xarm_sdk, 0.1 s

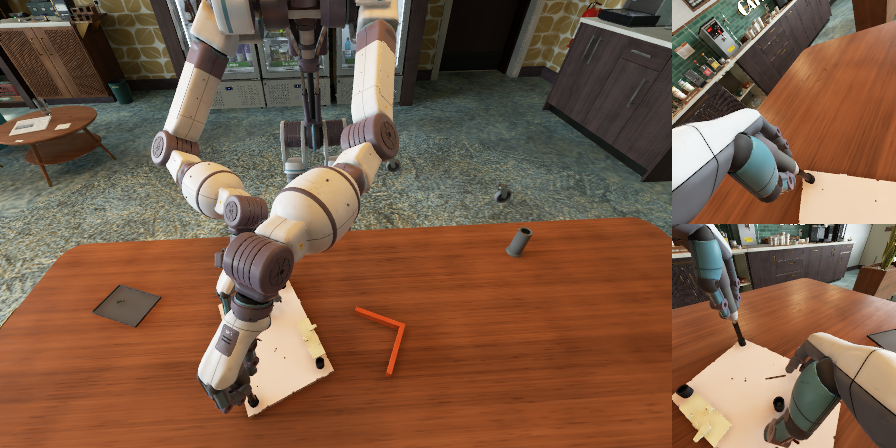R 692 -150 809, 32 41 -86, 63 -77 -13, 61, tips 22 2 153, 22 113 155, 9 54 92. L 890 -132 896, 0 8 -100, -86 51 4, 16, tips 23 -38 153, 34 -81 154, 8 -69 152. Base. Camera 1112 38 1487, -73 3 -68, 5 100 -2
right.set_servo_cartesian([692.2, -150.4, 808.5, -171.3, -29.9, 34.9])
right.set_gripper_position(433)
right.move_thumb(21.5, 2.4, 153.1)
right.move_index(21.7, 113.0, 154.7)
right.move_middle(8.9, 53.9, 92.3)
left.set_servo_cartesian([889.5, -131.9, 895.6, 177.6, 3.6, -120.7])
left.set_gripper_position(118)
left.move_thumb(23.1, -38.2, 152.6)
left.move_index(33.6, -80.7, 154.4)
left.move_middle(7.7, -69.4, 151.6)
base.move(0.0, 0.0, 0.0)

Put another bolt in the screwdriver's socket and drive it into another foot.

right.set_servo_cartesian([692.7, -150.8, 808.4, -171.4, -29.9, 34.9])
right.move_thumb(21.5, 2.3, 153.1)
right.move_index(21.6, 113.0, 154.9)
right.move_middle(8.9, 53.9, 92.4)
left.set_servo_cartesian([889.1, -131.3, 892.2, 177.4, 3.7, -120.8])
left.set_gripper_position(13)
left.move_thumb(27.5, -69.0, 141.4)
left.move_index(30.1, -59.6, 146.4)
left.move_middle(7.8, -63.6, 149.7)
base.move(-0.1, -0.1, 0.0)
